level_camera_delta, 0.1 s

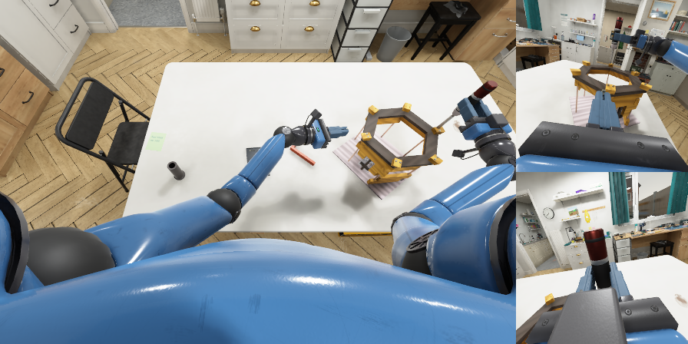R 666 492 478, -1 -2 100, 100 0 1, 30. L 307 608 458, 98 10 18, 18 0 -98, 2. Base. Head 0 64. Camera 826, 0 90 44, 100 0 0

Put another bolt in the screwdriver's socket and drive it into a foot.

R501506501500500500470 L501501501500500500498 B500500500 E501500
